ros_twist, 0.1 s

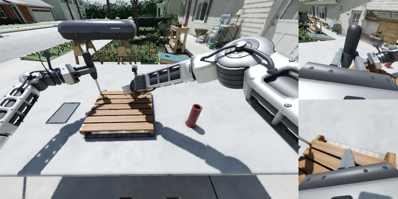R 612 113 69, 67 41 -62, 53 -85 0, 0. L 599 279 208, 65 -76 -1, -76 -65 0, 34. Base. Head 0 40. Camera 122 -1 406, 77 0 -64, 0 -100 0

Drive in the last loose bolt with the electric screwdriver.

right_twist: {linear: {x: 0.000, y: 0.000, z: 0.000}, angular: {x: 0.00, y: 0.00, z: 0.00}}
right_gripper: {position: 0.000}
left_twist: {linear: {x: 0.000, y: 0.000, z: 0.000}, angular: {x: 0.00, y: 0.00, z: 0.00}}
left_gripper: {position: 0.024}
cmd_vel: {linear: {x: 0.000, y: 0.000}, angular: {z: 0.00}}
head: {pan: 0.00, tilt: 0.00}
